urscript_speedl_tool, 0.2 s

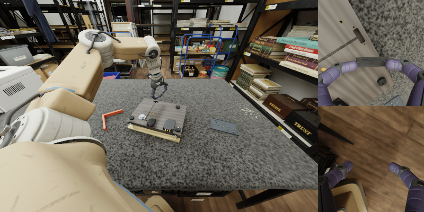R 662 385 -97, 30 95 13, 43 -2 -90, 65, tips 0 -41 146, 0 40 147. L 9 382 583, 17 96 21, 69 -27 68, 45, tips 0 32 130, 0 -30 130. Base. Head 45 39. Camera 1266, 0 63 78, 100 0 0

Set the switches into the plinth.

speedl(in_tool([0.000, 0.000, 0.000, 0.00, 0.00, 0.00]), a=5) # right
rq_move(123) # right
set_thumb([0.000, 0.000, 0.000]) # right
set_index([0.000, 0.000, 0.000]) # right
speedl(in_tool([0.022, -0.007, 0.004, 0.00, 0.07, 0.71]), a=5) # left
rq_move(195) # left
set_thumb([0.000, 0.000, 0.000]) # left
set_index([0.000, 0.000, 0.000]) # left
set_base([0.000, 0.000, 0.00])
set_head([0.00, 0.00])
